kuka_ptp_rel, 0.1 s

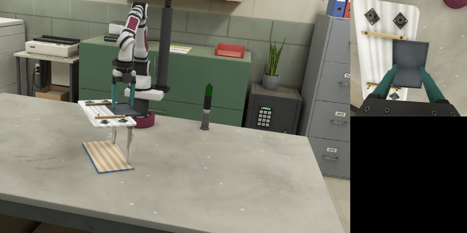R joints -6 21 97 -20 73 -52, 394 40 214, 0 0 -100, -61 79 0, 60. Camera 1778 473 669, -94 -15 -32, -19 98 9

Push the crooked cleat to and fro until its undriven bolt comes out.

PTP_REL {A1 -0.08, A2 0.18, A3 0.12, A4 0.13, A5 -0.37, A6 0.21}
